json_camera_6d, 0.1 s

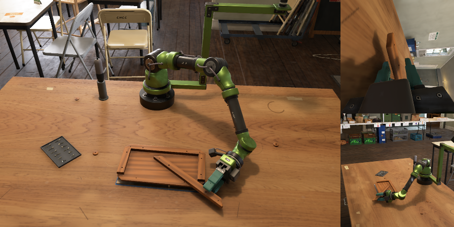R 128 253 965, -66 63 -40, -17 -65 -74, 35. Camera 830, 1 -79 -61
{"arm": {"position": [0.128, 0.253, 0.965], "rotation": [0.727, 0.425, -0.539, -0.172, -0.647, -0.743], "gripper": 0.035}}

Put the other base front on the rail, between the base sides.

{"arm": {"position": [0.133, 0.247, 0.967], "rotation": [0.727, 0.424, -0.540, -0.212, -0.610, -0.763], "gripper": 0.039}}
